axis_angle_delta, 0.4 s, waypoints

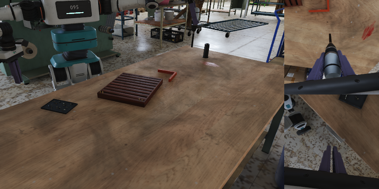R 338 -378 103, -1 1 -100, 80 -59 -1, 7. L 564 582 348, 24 22 -95, -66 75 0, 37. Base. Camera 1524 -322 559, -77 44 -47, 49 87 0

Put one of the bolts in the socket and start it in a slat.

right position: 4.6 4.8 -1.1; rotation: 0.00 -0.01 -1.00 42.9; gripper: 0.8
left position: -0.1 0.0 0.1; gripper: 0.0
base: 0.0 0.0 0.0
